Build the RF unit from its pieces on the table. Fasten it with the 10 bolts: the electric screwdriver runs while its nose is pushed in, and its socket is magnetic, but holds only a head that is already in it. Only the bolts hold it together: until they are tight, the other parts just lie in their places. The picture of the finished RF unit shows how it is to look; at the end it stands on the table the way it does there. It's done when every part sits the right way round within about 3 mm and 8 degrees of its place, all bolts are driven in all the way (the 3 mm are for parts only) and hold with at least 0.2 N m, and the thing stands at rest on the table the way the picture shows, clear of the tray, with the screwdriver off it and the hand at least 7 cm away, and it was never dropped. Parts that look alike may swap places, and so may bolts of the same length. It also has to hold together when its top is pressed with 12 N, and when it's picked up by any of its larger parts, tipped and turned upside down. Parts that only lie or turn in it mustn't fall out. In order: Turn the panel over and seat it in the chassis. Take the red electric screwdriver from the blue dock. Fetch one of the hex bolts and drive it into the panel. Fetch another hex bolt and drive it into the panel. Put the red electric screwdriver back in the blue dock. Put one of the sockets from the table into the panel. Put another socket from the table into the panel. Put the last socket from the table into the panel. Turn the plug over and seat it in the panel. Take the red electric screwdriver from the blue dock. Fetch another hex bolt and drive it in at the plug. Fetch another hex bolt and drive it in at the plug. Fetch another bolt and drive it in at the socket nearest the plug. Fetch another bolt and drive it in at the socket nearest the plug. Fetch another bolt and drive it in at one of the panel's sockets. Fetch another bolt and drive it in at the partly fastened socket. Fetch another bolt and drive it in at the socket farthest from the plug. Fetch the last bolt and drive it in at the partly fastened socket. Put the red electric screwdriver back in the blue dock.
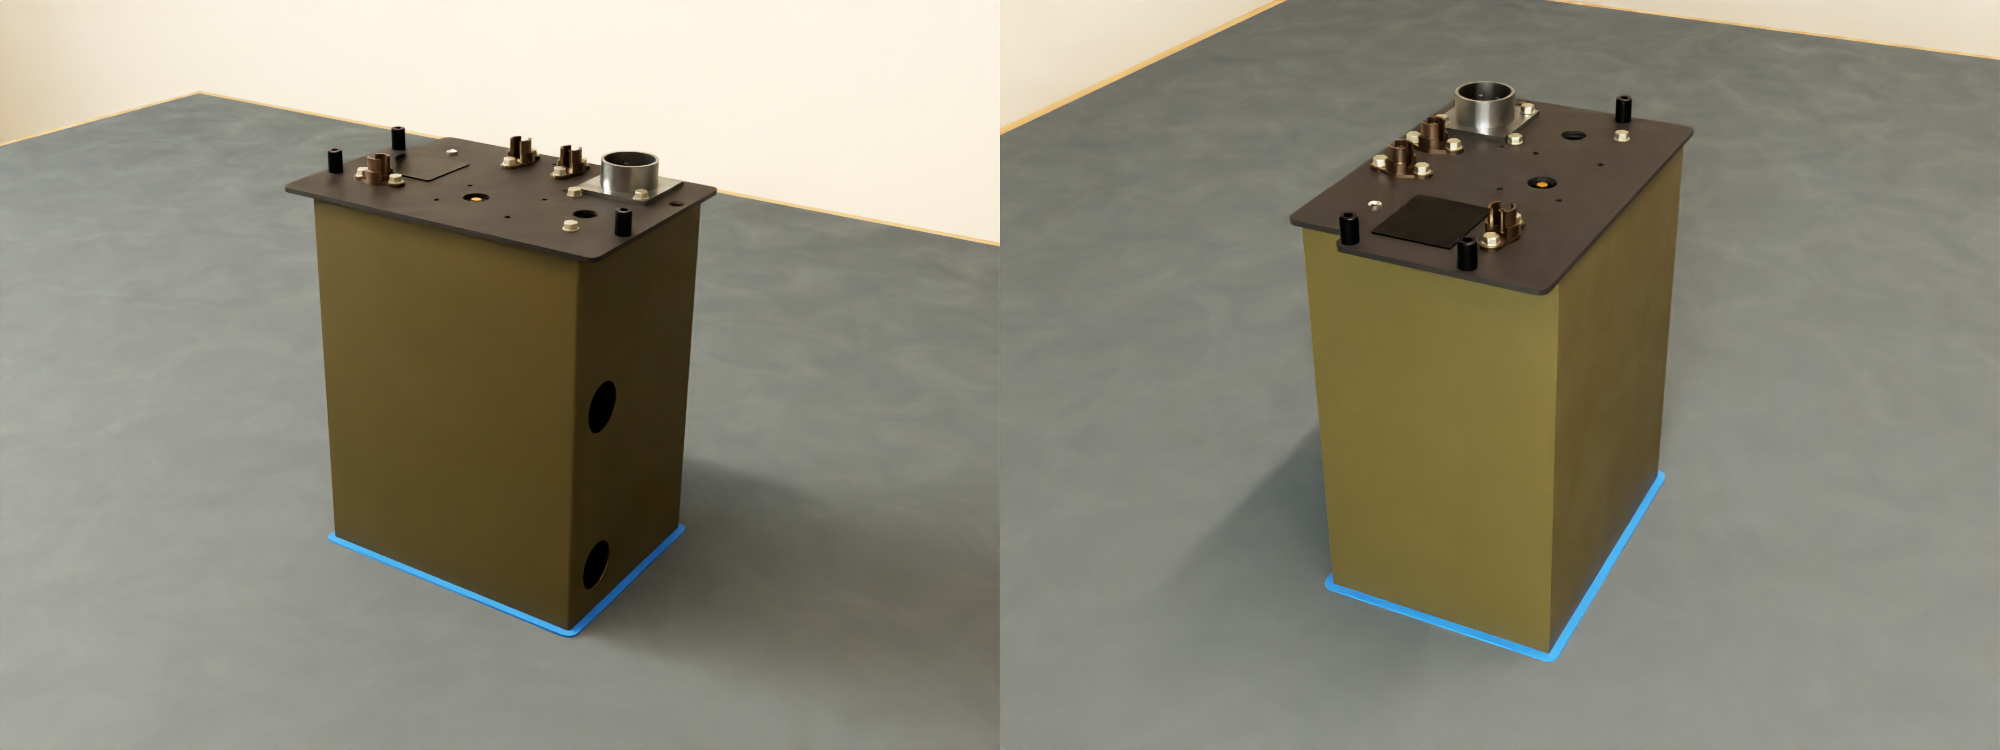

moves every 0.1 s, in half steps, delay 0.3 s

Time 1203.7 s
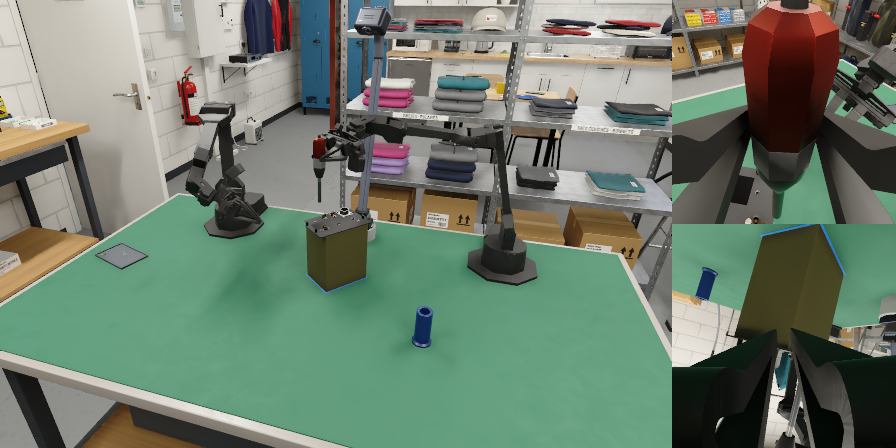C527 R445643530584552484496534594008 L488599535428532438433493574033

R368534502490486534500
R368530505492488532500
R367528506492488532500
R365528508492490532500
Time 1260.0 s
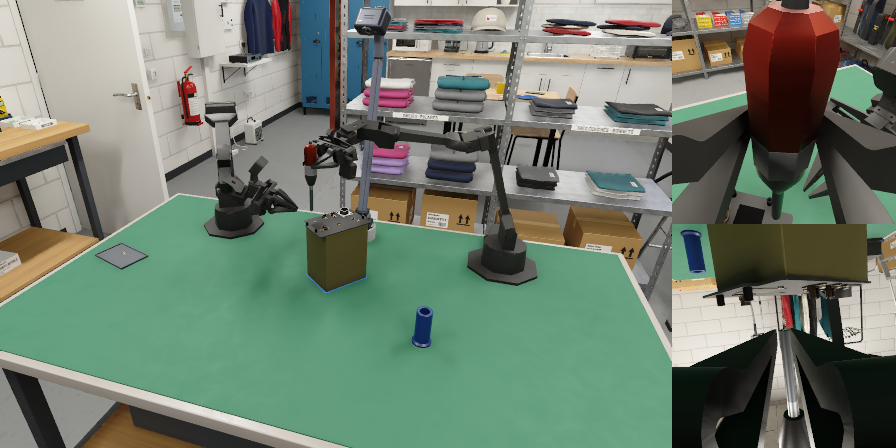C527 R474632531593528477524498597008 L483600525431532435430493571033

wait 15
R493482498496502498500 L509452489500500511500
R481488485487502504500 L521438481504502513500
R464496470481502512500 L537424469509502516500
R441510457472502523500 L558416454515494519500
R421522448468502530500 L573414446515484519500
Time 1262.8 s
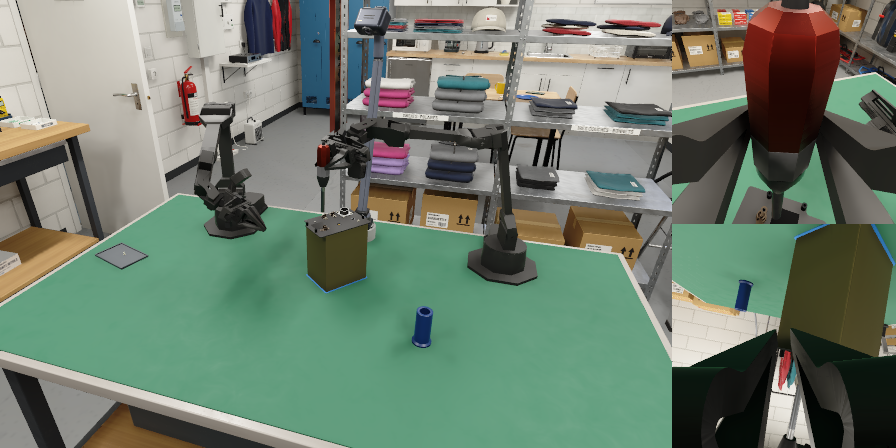C527 R449644520580550468519529594008 L492598516437532429424491564033

R367536487484494542500 L520458487
R364534492487492542500 L519452488
R364532498490492542500
R364530503490490542500
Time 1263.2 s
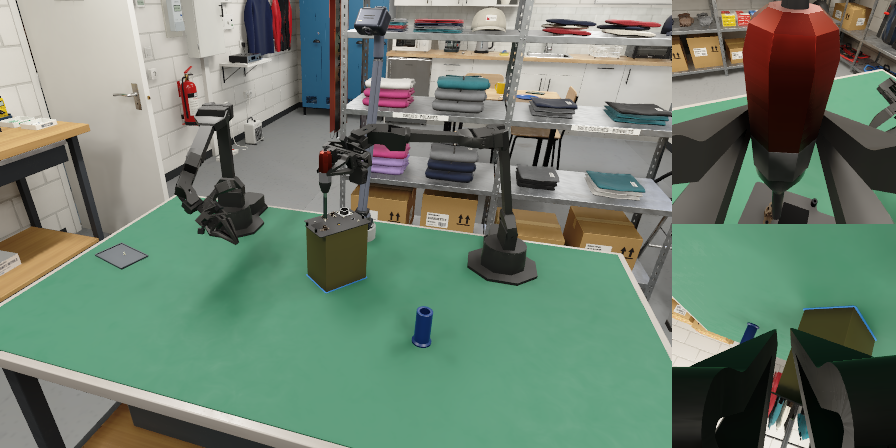C527 R430652517568564465507542591008 L493602515438532428423493563033

R364530509491490541500
R364528515494490541500
R365524522497490538500
R365522528500488538500
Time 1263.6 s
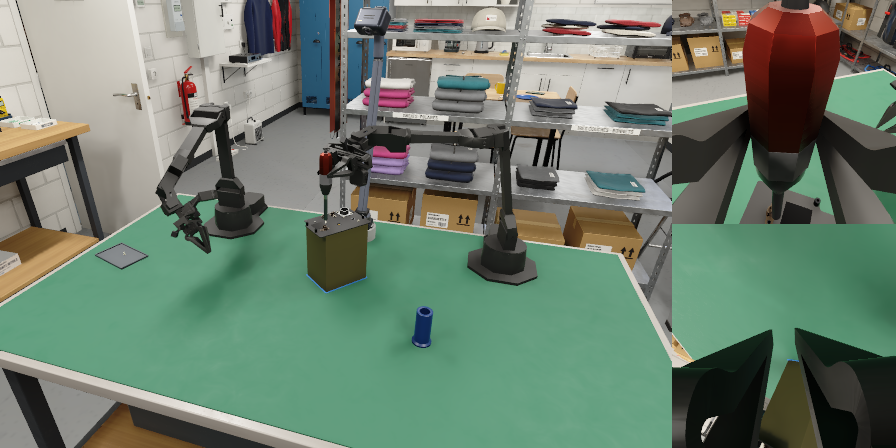C527 R409659518554576465493546589014 L493603515438531428423493563033

R364520536501488537500
R364520542504486537500
R365516549506486536500
R368514555507486534500
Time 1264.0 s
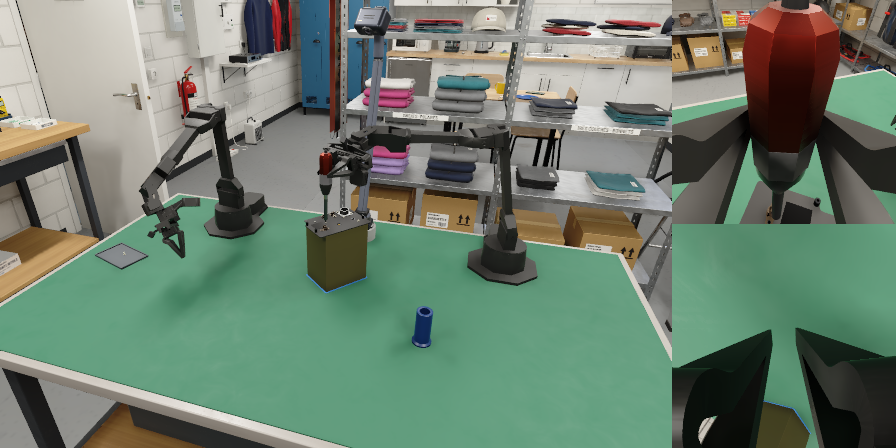C527 R389665522539586467478544587014 L493603515438531428423493563033

R370512560509486533500
R374512565510486532500
R377508570513486532500
R380506576514486530500
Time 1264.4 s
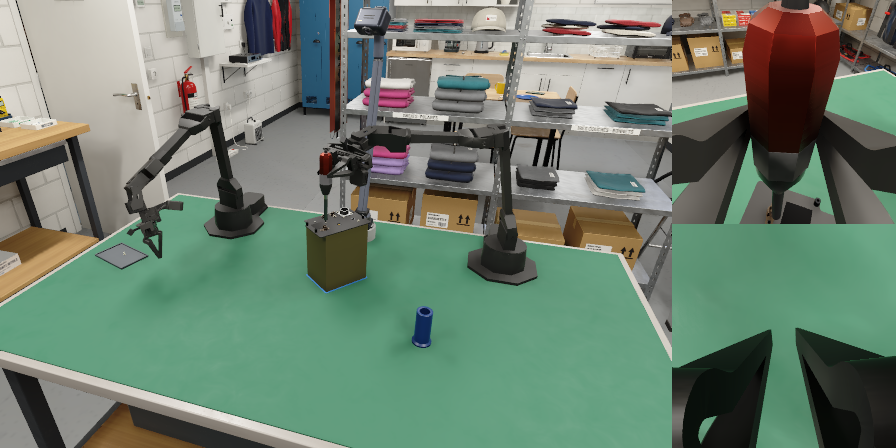C527 R369670530525593474464535587014 L493602515438531428423493563033

R385504579516484529500
R392502581516484526500
R402500577516486523500
R412498570513488520500
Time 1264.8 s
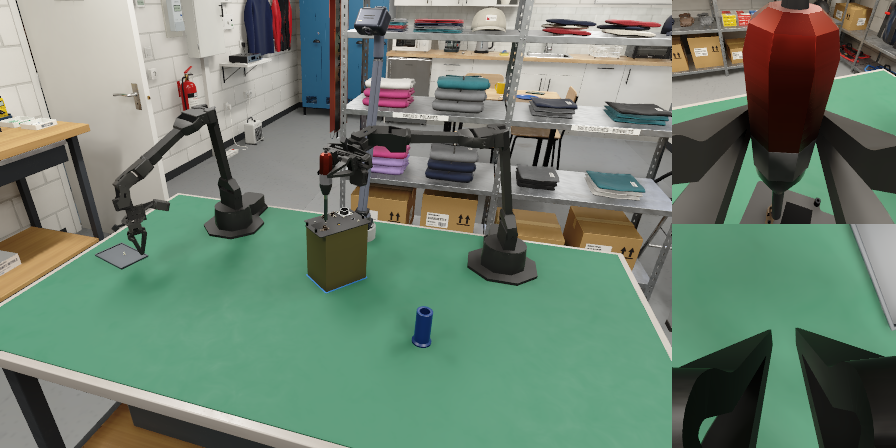C527 R351673542513598483452521585014 L493602515438531428423493563033

R428504561512490516500
R444510552509492513500
R463518537
R479522522503496506500
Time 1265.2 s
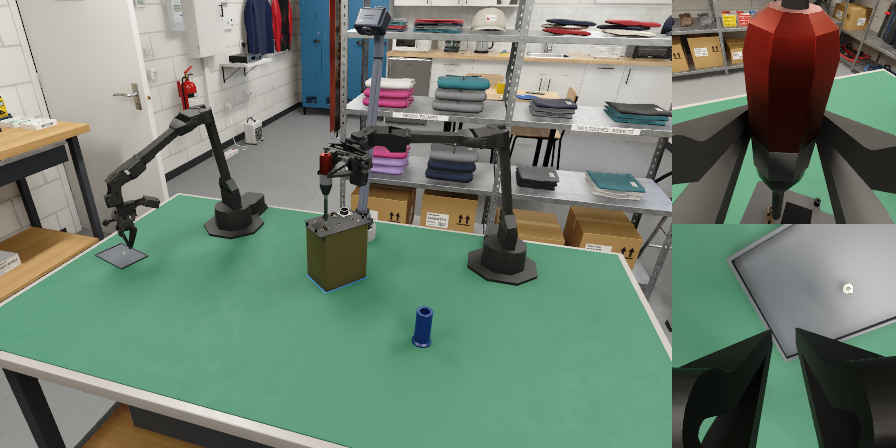C527 R337675555503600493444507582014 L493602515438531428423493563033

R491518511
hold
hold
hold
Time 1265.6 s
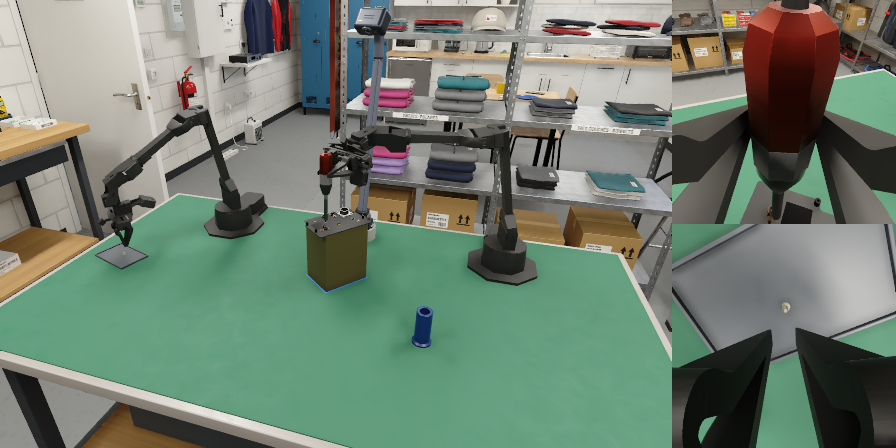C527 R330678562498600498441501581014 L493602515438531428423493563033

hold
hold
hold
hold
R496496501
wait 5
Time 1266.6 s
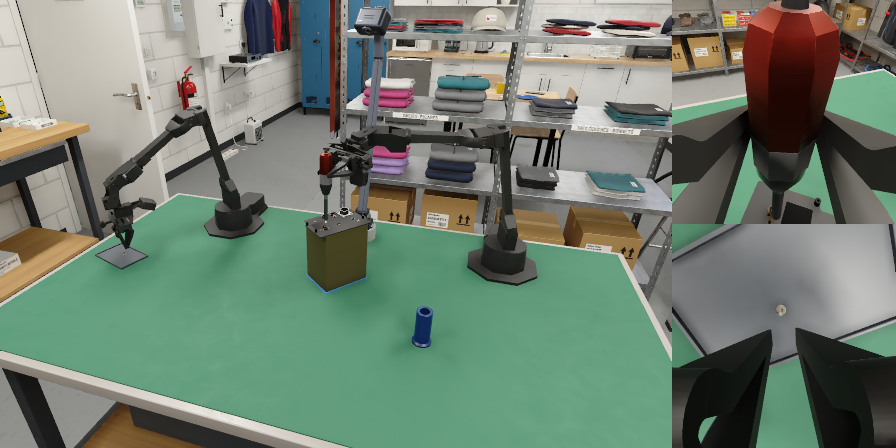C527 R330680562498600498440500580014 L493602515438531428423493563033

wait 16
L519448491
L519450488
L520454487
L520456487
L520458487497498511500
L519458488
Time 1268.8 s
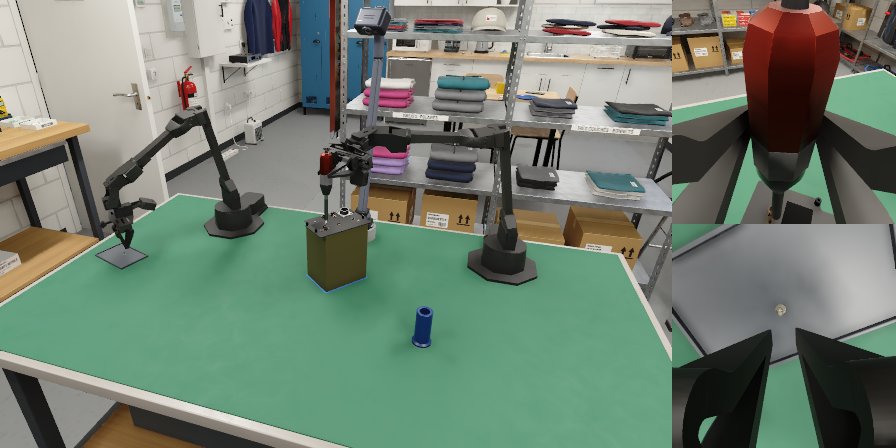C527 R330680562498600498440500580014 L493603515438531428423493563033

L519456491
L517454492
L517454495
L516456494
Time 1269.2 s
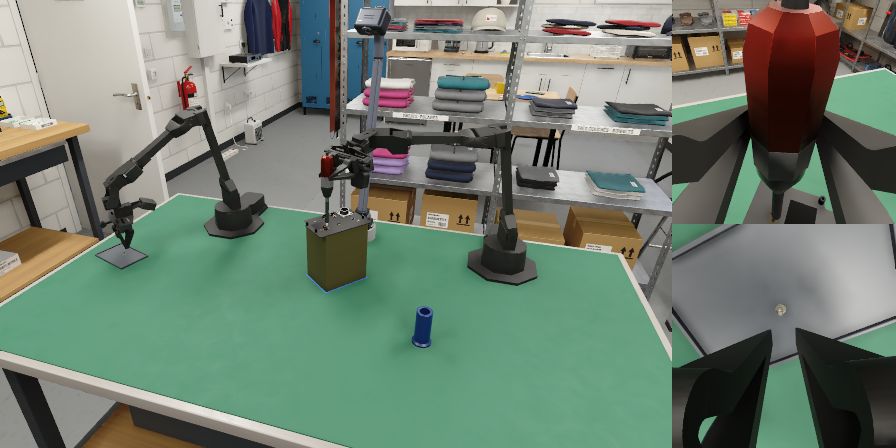C527 R330680562498600498440500580014 L494604514438531428423493563033

L517460492
L516458491
L515450489
L514446492
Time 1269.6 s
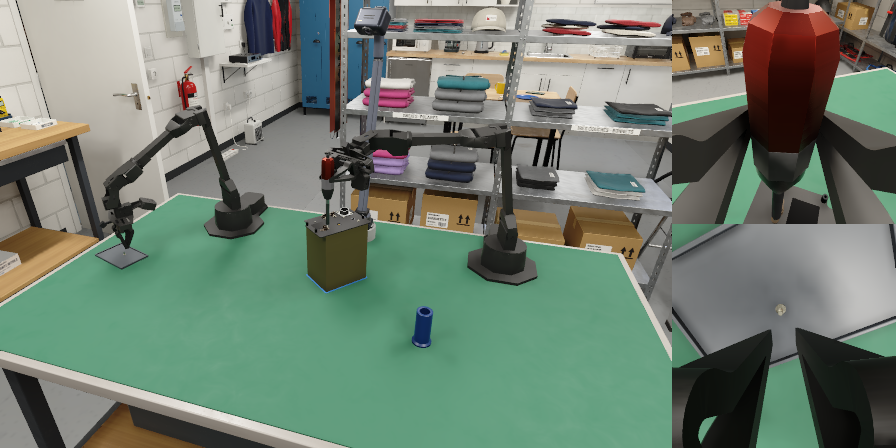C527 R330680562498600498440500580014 L495606514439531428422493563033

L517450498
L518454499
L517458495
L514456495
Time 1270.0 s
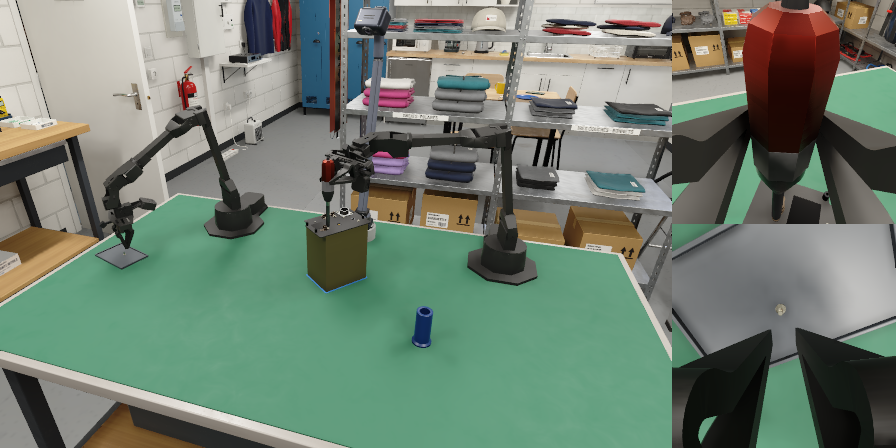C527 R330680562498600498440500580014 L495607514438531428423493563033

hold
hold
hold
hold
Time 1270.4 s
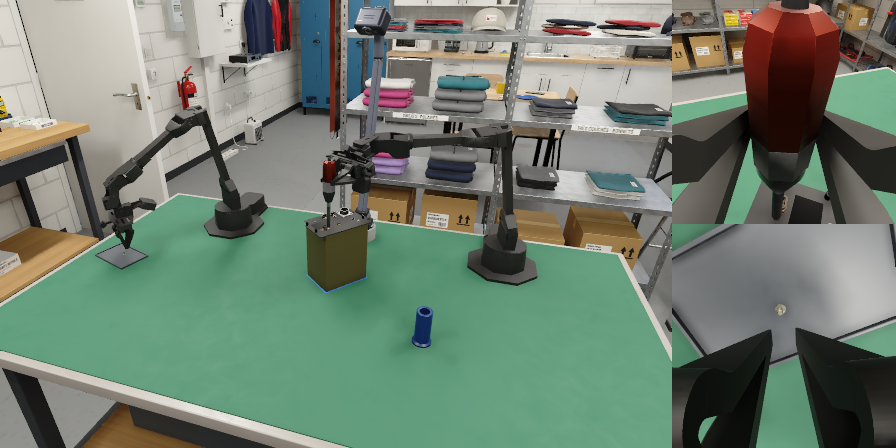C527 R330680562498600498440500580014 L495607513438531427422493563033

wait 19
L511454498
L510454499
L509456497
L506458497
L504460499
L504462502
L503462503
L504462504
L501462504
L501460504
L504458502
L508456500
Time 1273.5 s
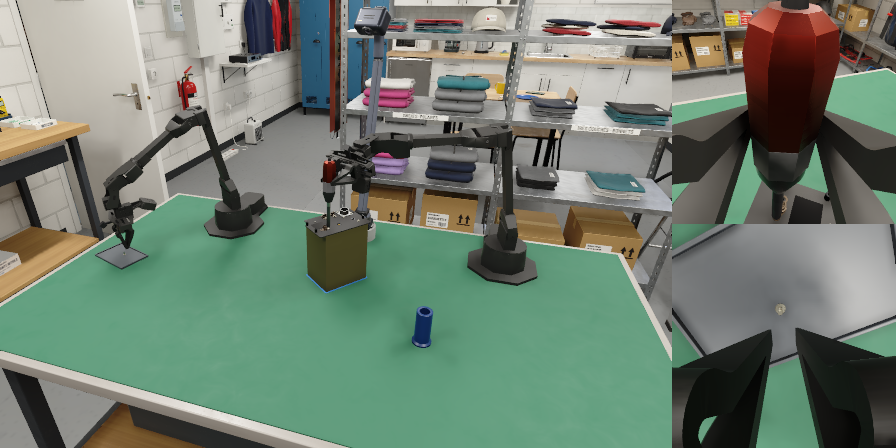C527 R330680562498600498440500580014 L495607513439531427422492562033

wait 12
L508454500
hold
hold
hold
hold
hold
hold
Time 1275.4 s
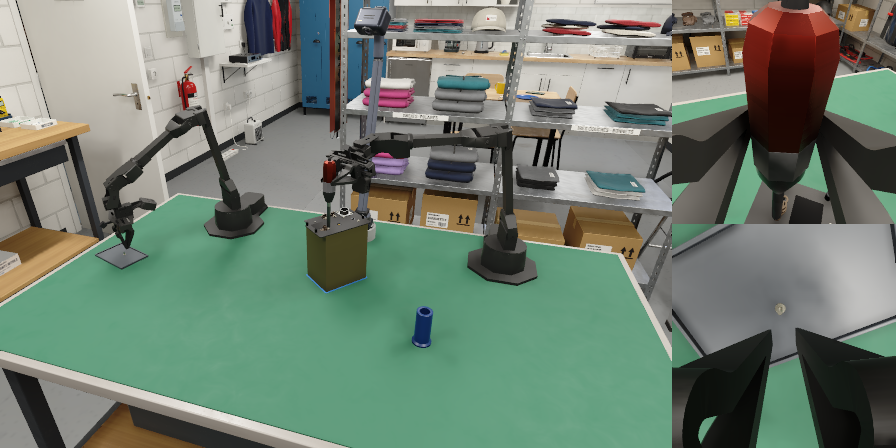C527 R330681562498600498440500580014 L495607513439531427422492562033

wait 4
L506454500
L503454500
L501456501
L503460503
L503460500
L500456497
L502456496
L503458494
L504460499
L506462503
L504462504
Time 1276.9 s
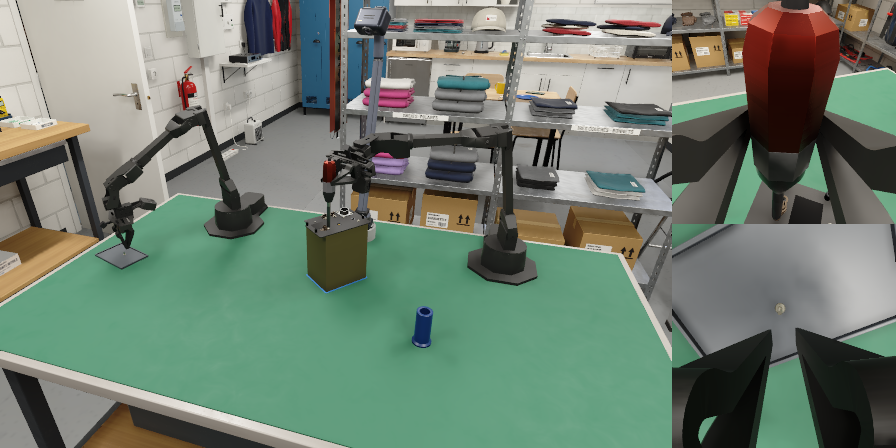C527 R331681562498600498440500580014 L495607513438531427422492563033

L501460504
L498460504
hold
L497462506
hold
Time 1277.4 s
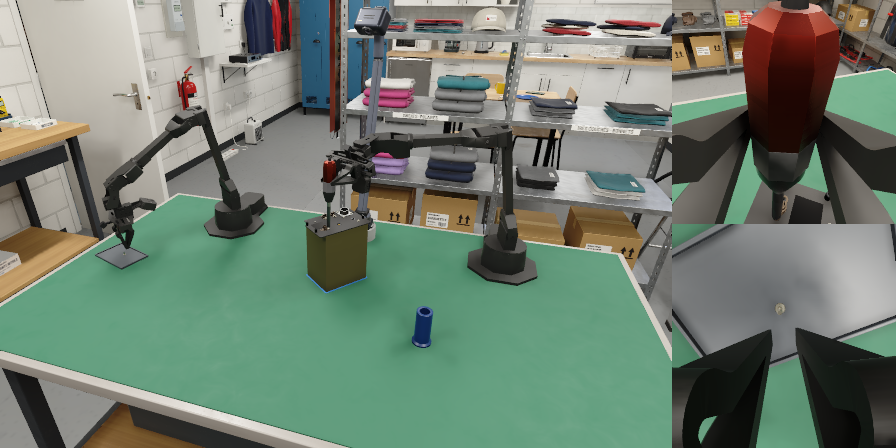C527 R331681562498600498440500580014 L495607513439531427422492562033

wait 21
L498460504
L501458504
L503456503
L504456502
hold
hold
L504456499
L507452496
L510452493
L510456493
L509460495
hold
hold
